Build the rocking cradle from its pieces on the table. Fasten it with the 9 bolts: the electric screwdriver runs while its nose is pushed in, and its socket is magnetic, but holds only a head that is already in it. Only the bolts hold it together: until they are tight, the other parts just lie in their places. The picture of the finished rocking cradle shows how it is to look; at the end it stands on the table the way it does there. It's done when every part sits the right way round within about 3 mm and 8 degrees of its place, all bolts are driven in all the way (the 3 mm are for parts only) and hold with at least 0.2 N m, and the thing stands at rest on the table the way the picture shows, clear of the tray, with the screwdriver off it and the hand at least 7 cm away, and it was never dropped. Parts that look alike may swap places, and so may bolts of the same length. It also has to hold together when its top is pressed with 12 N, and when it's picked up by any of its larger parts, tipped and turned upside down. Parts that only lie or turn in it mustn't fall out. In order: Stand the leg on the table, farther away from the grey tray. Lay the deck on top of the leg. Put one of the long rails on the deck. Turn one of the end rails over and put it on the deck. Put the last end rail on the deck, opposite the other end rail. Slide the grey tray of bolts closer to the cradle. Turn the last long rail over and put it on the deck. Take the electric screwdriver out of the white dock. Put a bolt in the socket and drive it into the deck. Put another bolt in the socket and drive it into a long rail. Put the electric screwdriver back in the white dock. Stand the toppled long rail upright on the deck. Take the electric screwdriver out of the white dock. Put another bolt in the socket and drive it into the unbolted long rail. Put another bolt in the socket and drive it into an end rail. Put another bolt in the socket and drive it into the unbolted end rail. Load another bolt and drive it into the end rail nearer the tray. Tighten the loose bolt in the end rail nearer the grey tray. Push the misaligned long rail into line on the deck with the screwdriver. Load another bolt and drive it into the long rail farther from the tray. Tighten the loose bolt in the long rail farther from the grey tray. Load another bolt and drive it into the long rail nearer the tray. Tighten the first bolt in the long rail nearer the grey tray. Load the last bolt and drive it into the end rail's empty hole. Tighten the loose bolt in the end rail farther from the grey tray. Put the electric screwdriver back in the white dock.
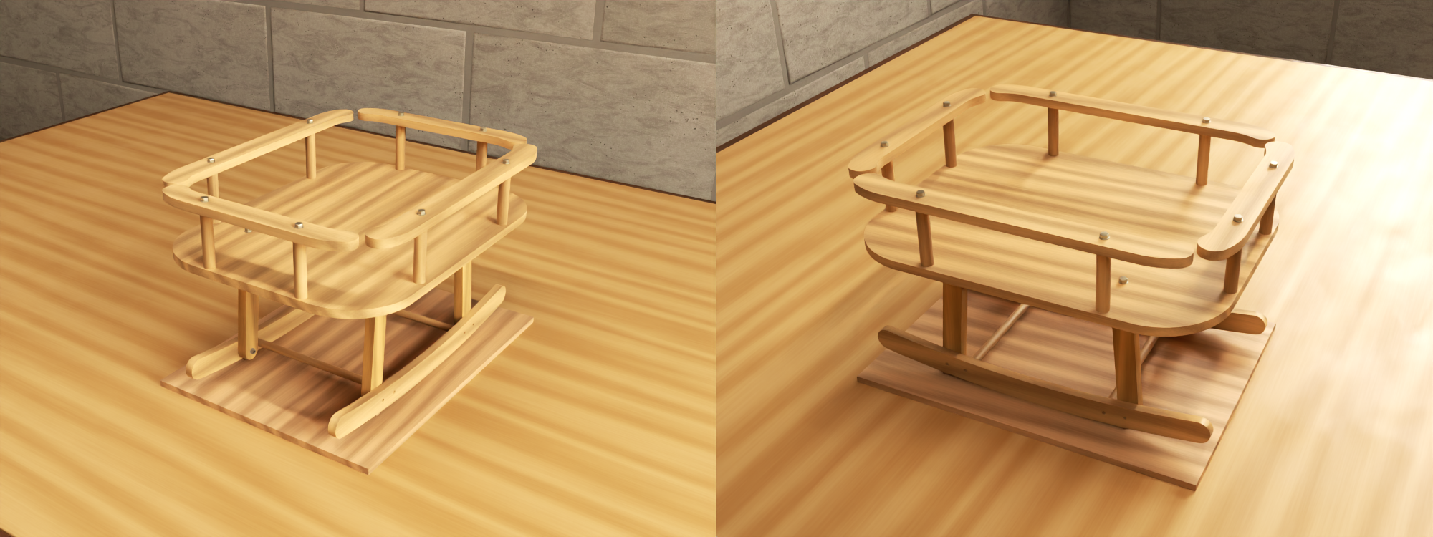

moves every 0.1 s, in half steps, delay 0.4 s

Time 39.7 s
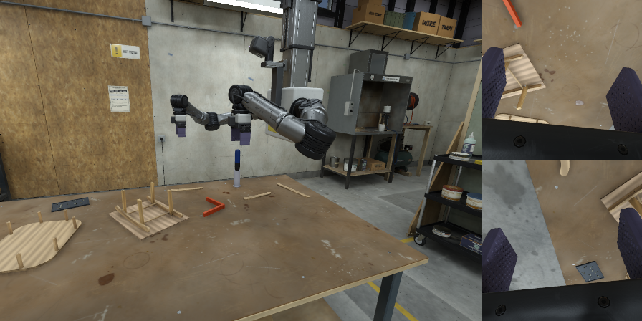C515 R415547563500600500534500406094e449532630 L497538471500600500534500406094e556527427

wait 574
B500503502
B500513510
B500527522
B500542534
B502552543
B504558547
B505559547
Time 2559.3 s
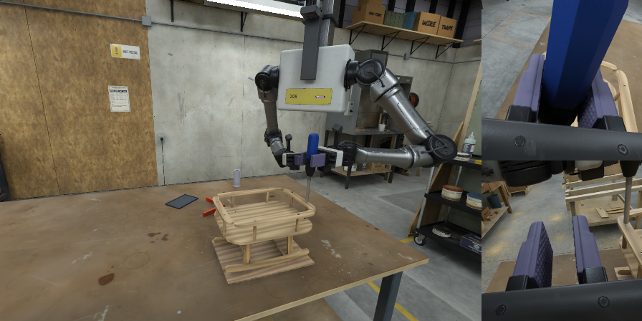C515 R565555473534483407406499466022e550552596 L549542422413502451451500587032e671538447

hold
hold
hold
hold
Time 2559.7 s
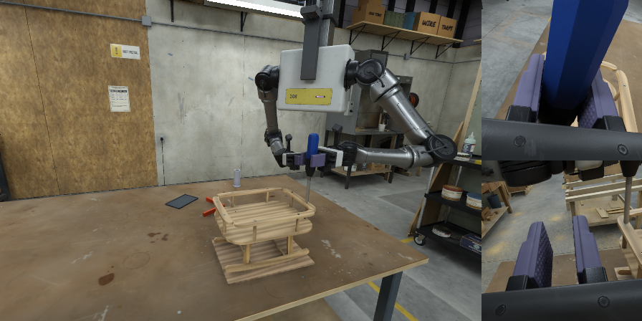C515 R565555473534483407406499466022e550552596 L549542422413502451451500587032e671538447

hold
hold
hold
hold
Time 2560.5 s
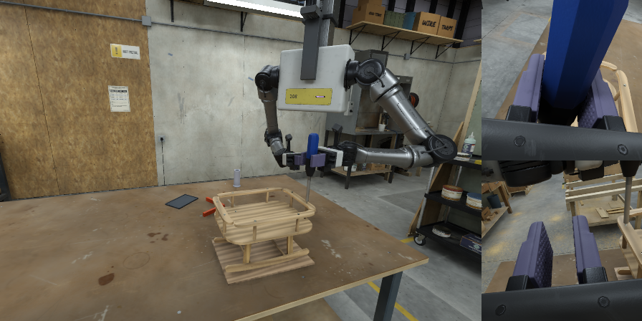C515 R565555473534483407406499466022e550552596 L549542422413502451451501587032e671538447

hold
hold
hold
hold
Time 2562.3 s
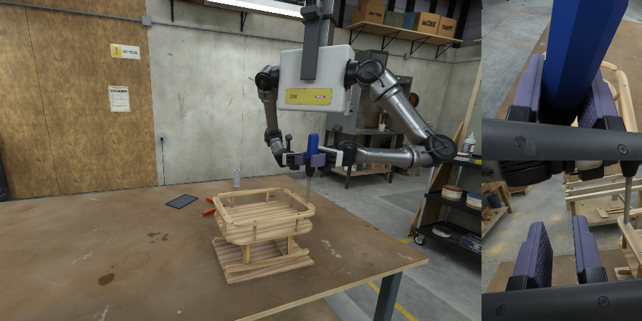C515 R565555473534483407406499466022e550552596 L549542422413502451451500587032e671538447

L500500497
L501500499
L503500500
L501500501
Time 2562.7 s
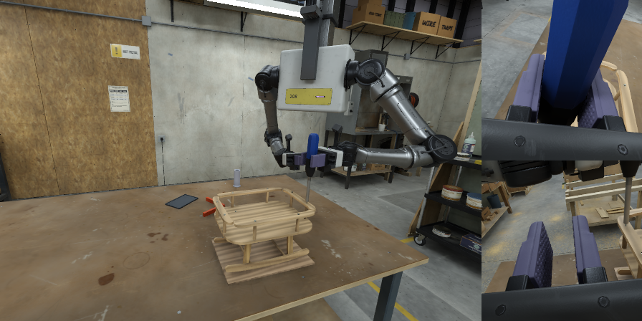C515 R566555473534483407406499466022e550552596 L549542422413502452452500587032e671538447

L500502503
L499502501
L499502501
L497502500
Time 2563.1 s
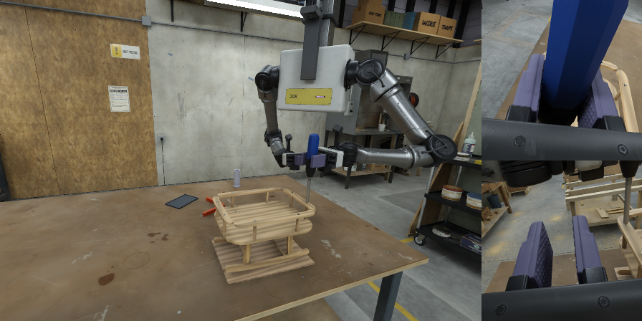C515 R565555473534483407406499466022e550552596 L550542421413502452452500587032e672538448

L499502499
L500502497
hold
L501502501
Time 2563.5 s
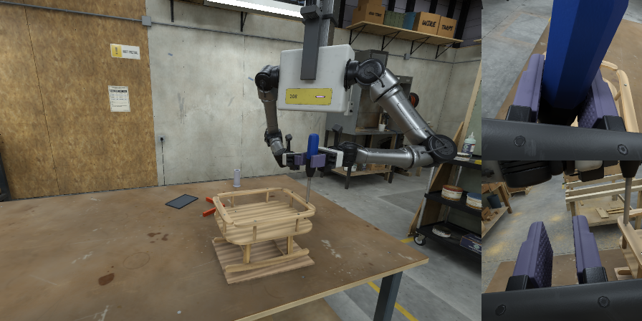C515 R565555473534483407406499466022e550552596 L550542422413502451451501587032e671538448

L501502501
L501502501
hold
hold
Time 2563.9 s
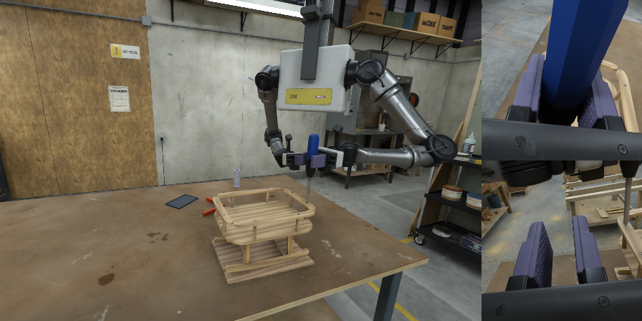C515 R565555473534483407406499466022e550552596 L550542421413502452452500587032e671538447

hold
L499502499
hold
L500502500
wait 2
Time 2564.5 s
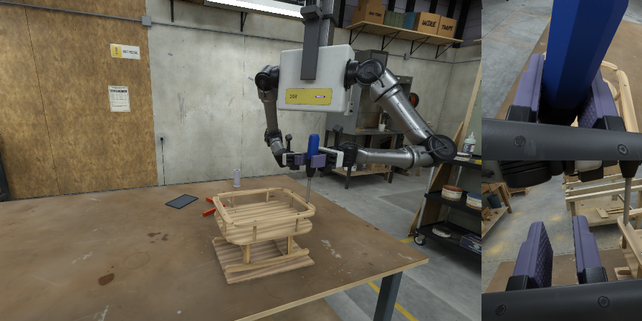C515 R565555473534483407406499466022e550552596 L550542421413501452452500587032e672538448

L501502501
hold
L500500500
L500502500
L501502501
hold
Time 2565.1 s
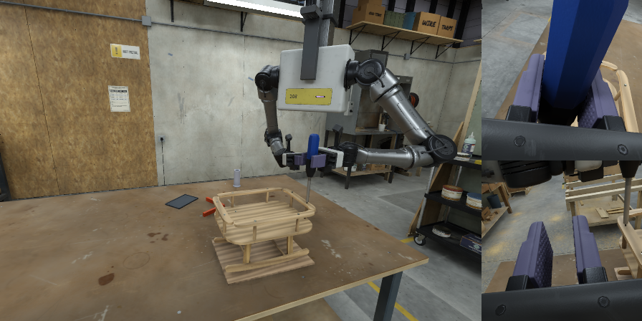C515 R565555473534483407406499466022e550552596 L550542421413501452452500587032e672538448

hold
hold
hold
hold
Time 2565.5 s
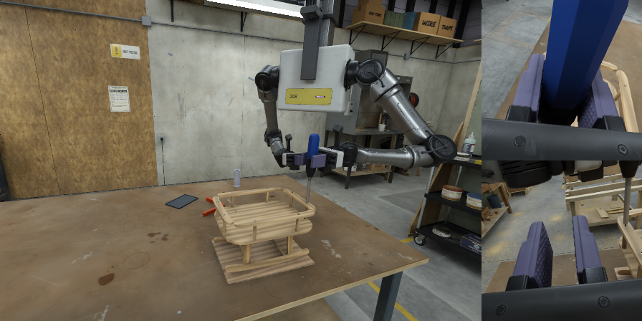C515 R565555473534483407406499466022e550552596 L550542421413501452452500587032e672538448

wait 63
L501504501
L500506500
L499508501
hold
L500504500
hold
hold
hold
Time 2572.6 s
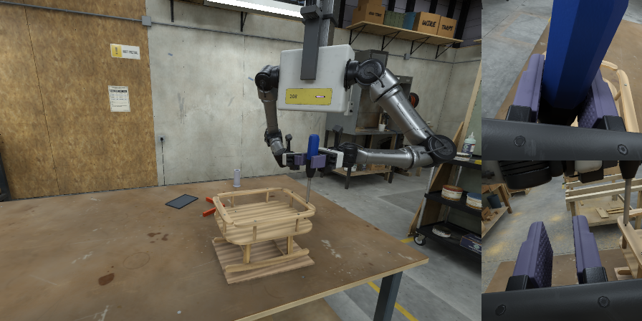C515 R565555473534483407406499466022e550552596 L550543422413501451451500587032e672538448

hold
L500504500
hold
hold
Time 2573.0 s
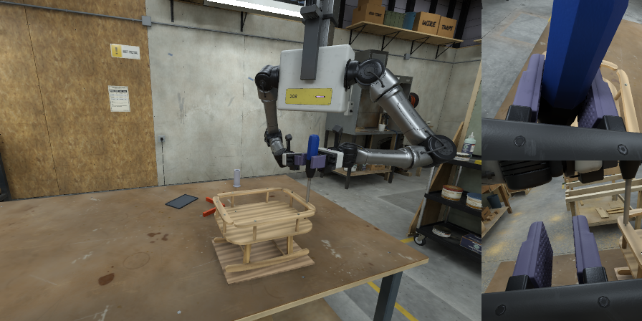C515 R565555473534483407406499466022e550552596 L550543421413501452452500587032e672538448

hold
hold
hold
hold
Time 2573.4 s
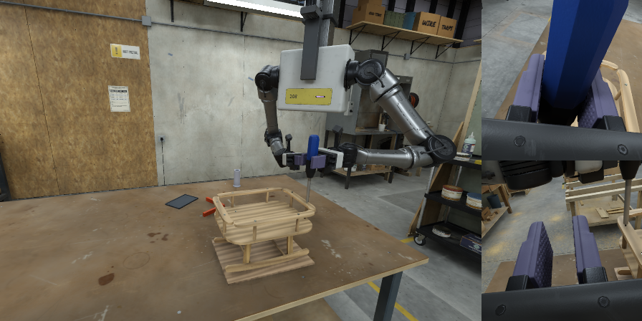C515 R565555473534483407406499466022e550552596 L550543421413502451451500587032e672538448

hold
hold
hold
hold
